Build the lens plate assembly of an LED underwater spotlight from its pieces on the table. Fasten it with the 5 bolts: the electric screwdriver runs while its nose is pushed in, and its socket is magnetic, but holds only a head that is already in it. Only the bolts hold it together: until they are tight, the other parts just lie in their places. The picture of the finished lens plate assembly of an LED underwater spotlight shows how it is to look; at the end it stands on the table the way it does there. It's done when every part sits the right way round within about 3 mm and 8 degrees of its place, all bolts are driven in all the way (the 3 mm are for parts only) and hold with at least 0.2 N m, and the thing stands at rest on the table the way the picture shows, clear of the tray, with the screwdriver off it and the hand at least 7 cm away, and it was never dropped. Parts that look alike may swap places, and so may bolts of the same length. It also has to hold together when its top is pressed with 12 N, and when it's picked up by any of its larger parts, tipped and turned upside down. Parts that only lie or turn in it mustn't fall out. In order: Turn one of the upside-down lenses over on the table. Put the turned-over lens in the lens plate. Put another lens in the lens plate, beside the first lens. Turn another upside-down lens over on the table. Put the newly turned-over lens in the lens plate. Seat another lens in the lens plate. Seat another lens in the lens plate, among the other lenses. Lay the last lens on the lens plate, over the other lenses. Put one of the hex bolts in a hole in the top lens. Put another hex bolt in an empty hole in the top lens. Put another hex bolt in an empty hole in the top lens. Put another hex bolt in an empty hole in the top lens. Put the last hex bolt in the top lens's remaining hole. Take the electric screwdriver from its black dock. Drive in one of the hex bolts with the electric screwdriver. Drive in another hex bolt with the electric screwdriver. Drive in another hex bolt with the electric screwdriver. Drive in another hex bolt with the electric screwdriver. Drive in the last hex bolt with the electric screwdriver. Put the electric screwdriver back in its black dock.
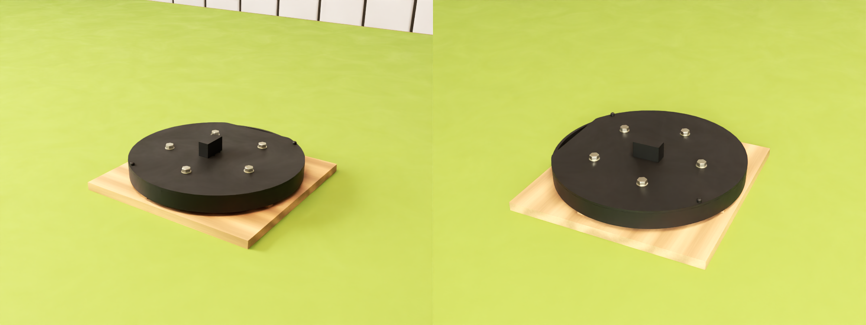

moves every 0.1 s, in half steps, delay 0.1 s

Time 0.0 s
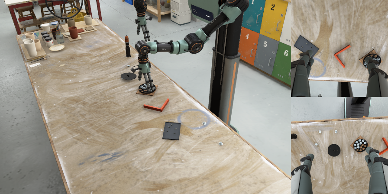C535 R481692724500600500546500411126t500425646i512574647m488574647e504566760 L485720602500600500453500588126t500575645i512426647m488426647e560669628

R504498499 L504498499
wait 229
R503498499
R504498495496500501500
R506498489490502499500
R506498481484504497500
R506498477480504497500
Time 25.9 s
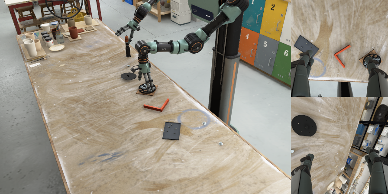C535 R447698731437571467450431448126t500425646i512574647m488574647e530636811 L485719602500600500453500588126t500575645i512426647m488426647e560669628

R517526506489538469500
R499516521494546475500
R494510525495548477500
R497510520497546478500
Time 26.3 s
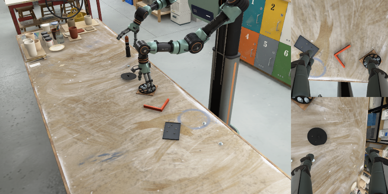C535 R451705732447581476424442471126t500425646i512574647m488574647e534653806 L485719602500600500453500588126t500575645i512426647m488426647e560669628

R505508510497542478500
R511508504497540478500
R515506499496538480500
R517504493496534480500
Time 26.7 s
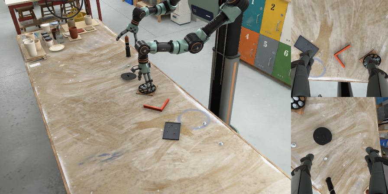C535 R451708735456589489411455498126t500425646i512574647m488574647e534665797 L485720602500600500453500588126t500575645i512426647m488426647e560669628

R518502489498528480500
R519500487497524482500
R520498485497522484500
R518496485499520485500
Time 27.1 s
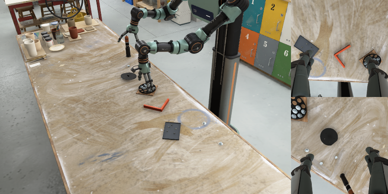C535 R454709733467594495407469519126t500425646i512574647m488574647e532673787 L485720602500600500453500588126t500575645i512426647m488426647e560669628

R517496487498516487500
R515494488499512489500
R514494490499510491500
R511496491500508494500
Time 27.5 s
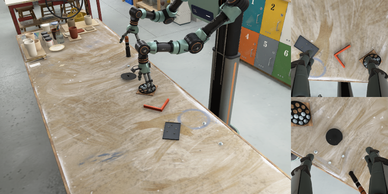C535 R457709731476597497407478531126t500425646i512574647m488574647e530677780 L485720602500600500453500588126t500575645i512426647m488426647e560669628

R508498494
R505496497501502498500
R503496499
hold
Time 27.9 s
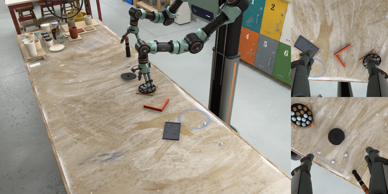C535 R459708730479598498408481534126t500425646i512574647m488574647e530679777 L485720602500600500453500588126t500575645i512426647m488426647e560669628

hold
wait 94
R503500505t500508500i500492500m500492500 L508496496
R500502513501500498500t500512500i500488500m500488500 L514492490499502502500
R494508530499500496500t500511500i500489500m500489500 L528488480497502503500
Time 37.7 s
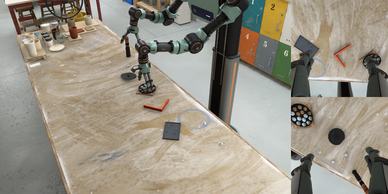C535 R459708730480598498408482534126t500427646i512572647m488572647e530679777 L485719602500600500453500588126t500575645i512426647m488426647e560669628

R490512547500500494500t500509499i500490499m500490499 L544482470494504506500
R486520567501500492500t500507500i500489500m500489500 L558476458491504508500
R483526583501500490500t500506500i500489500m500489500 L568468447489506509500
R478528590502500488500t500506500i500488500m500488500 L575464441488506511500
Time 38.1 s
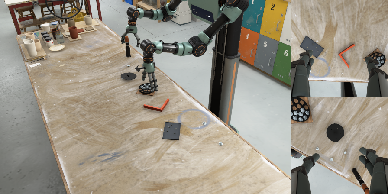C535 R456712739484599498407486534099t500441646i512557647m488557647e528672786 L493716596496600496455502589126t500575645i512426647m488426647e566675629

R477526587502500488500t500507500i500489500m500489500 L578464442488508511500
R477528581501500490500t500507500i500489500m500489500 L578464442484506516500
R475534580501500490500t500508500i500488500m500488500 L580464438480506523500
R482542568501500490500t500509500i500488500m500488500 L579466440479506525500
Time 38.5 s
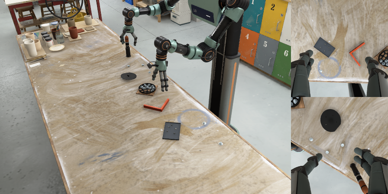C535 R451718757493600499406494534078t500448646i512543647m488543647e527663794 L508709584487598487459507591126t500575645i512426647m488426647e580684625

R487554551501500492500t500509500i500488500m500488500 L578466442482508517500
R492564531502500494500t500509500i500488500m500488500 L577466441487506506500
R497566514t500510500i500495500m500495500 L575466439497506497500
R502554501503500499500t500512500i500494500m500494500 L568468442500506494500
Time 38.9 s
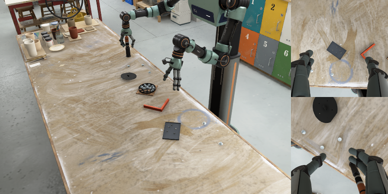C535 R448730769500600499406500534053t500459646i512529647m488529647e525666790 L523702572474593475463514592126t500575645i512426647m488426647e599690614

R505538497t500512500 L561470449499506497500
R503520499t500502500i500498500m500498500 L551476462497504503500
R504508501t500507498i500492498m500492498 L538482475497502503500
Rt500515495i500487496m500487496 L522488486
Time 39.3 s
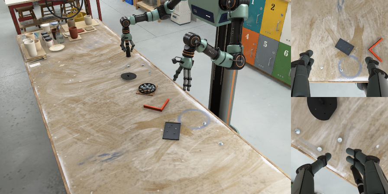C535 R448739769501600500406501534036t500471646i512524647m488524647e525670785 L535696561474593475466515593126t500575645i512426647m488426647e615684595

R502498501t500521493i500484495m500484495 L508494494
Rt500515495i500490497m500490497
Rt500493504i500510503m500510503
hold
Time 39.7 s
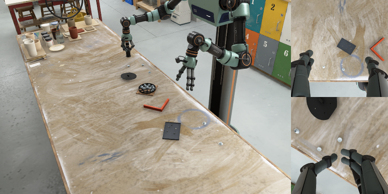C535 R448739769500600500406500534004t500488640i512510643m488510643e525670785 L538695559473593475467516593126t500575645i512426647m488426647e619682591

hold
L504498499499502502500
hold
Rt500499500 L502498501500500500500
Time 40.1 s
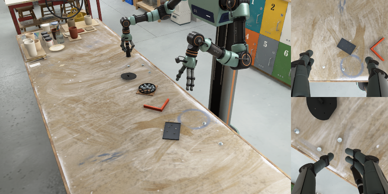C535 R448739769500600500406500534028t500477646i512522646m488522646e525670785 L538695559473593475467516593126t500575645i512426647m488426647e619682590

R502500501 L502500501
R502510501e499512497 L502510501e496514501
R503524499e499530497 L503526499e498530499
R503540499e498546499 L502542501e498546499
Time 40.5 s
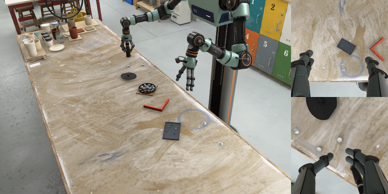C535 R448740769500600500406500534030t500476646i512523647m488523647e525671785 L538695559473593475467516593126t500575645i512426647m488426647e619682590

R502550501e498554499 L502550501e498554499
R502556501e498560499 L502556501e498560499
R502552501e498558499 L503552499e497558497
R502542501e497552501 L504544499e497552497
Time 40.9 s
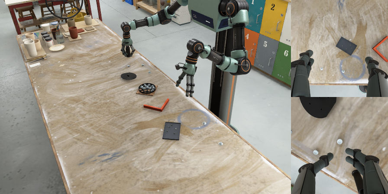C535 R448750769500600500406500534030t500476646i512523647m488523647e525681785 L538706559473593475467516593126t500575645i512426647m488426647e619692591

R502526501e497538503 L504528499e496538494
hold
hold
hold
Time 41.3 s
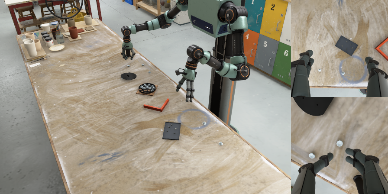C535 R448757769500600500406500534030t500476646i512523647m488523647e525688785 L538712559473593475467516593126t500575645i512426647m488426647e619700590

hold
L502500501
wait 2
R503498499
hold
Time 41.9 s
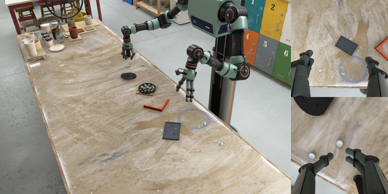C535 R448757769500600500406500534030t500476646i512523647m488523647e525688785 L538712559473593475467516593126t500575645i512426647m488426647e619700590

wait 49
R497504501
R489512503
R480524504
R473534506
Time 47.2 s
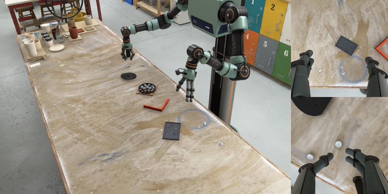C535 R446759769500600500406500534030t500476646i512523647m488523647e524689784 L538712559473593475467516593126t500575645i512426647m488426647e619700590

R477536505
R485532501
R496524501500498500500
R499514502
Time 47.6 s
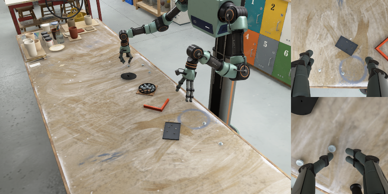C535 R441766770501600500406501534030t500476646i512523647m488523647e519690776 L538712559473593475467516593126t500575645i512426647m488426647e619700590

R502506501
R502506501
R502506501
R502506501
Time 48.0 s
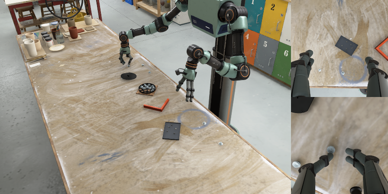C535 R441768770501600500406501533030t500476646i512523647m488523647e518690774 L538712559473593475467516593126t500575645i512426647m488426647e619700590

R503504503
R505502504
R507502504
R507502504
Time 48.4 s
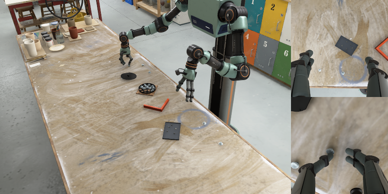C535 R442770770501600500406501533030t500476646i512523647m488523647e518691774 L538712559473593475467516593126t500575645i512426647m488426647e619700590

R504502506
R504502506
R505502504
R505500504
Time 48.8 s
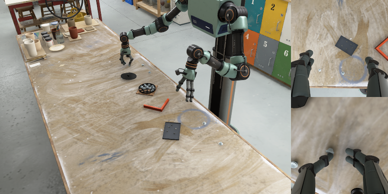C535 R443771771501600500406501533030t500476646i512523647m488523647e519691774 L538712559473593475467516593126t500575645i512426647m488426647e619700590

R505496504
R506494506
R507490504
R507486504
